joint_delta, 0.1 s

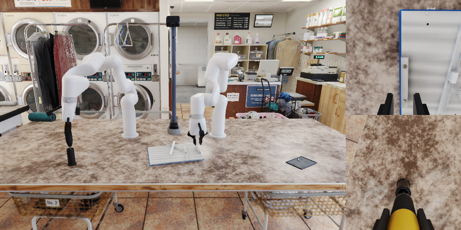R joints 81 -17 -103 115 -27 58 60, 510 -579 214, 6 -14 -99, -93 -36 0, 35. L joints 55 -5 -24 149 -7 38 46, 370 146 84, 0 4 -100, 16 -99 -4, 26. Camera 1715 -6 627, -96 0 -27, 0 100 0

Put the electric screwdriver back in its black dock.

R517488480515480478514465
